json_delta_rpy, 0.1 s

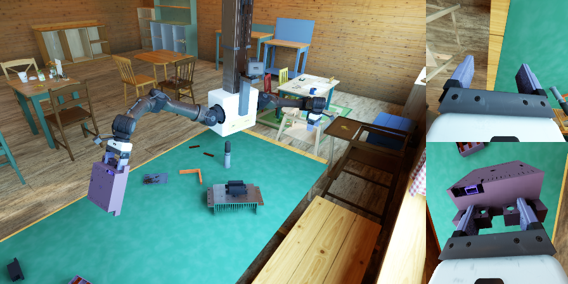R 276 -878 378, 17 -46 -87, -94 -34 0, 71. L 402 371 221, 1 0 -100, 18 -98 0, 82. Base. Camera 1221 -1052 1024, -69 50 -53, 59 81 0

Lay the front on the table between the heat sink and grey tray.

{"right": {"grip": 0.65}, "base": {"forward": -14.8, "left": -4.9, "turn_left": -2.3}}
